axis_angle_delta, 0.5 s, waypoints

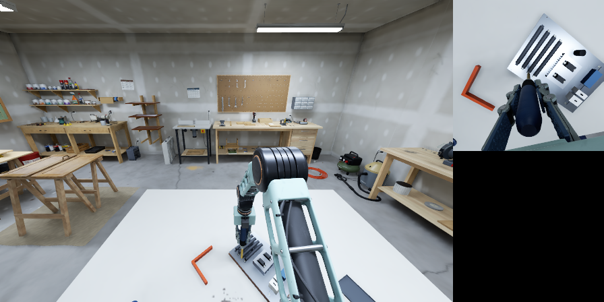R 545 54 170, 1 0 -100, 0 -100 0, 29. Base. Camera 13 135 851, 93 0 -37, 0 -100 0

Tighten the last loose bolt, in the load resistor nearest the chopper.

position: -1.3 -0.4 0.1; rotation: 0.05 0.94 0.33 0.8; gripper: 1.5
base: 0.0 0.0 0.0
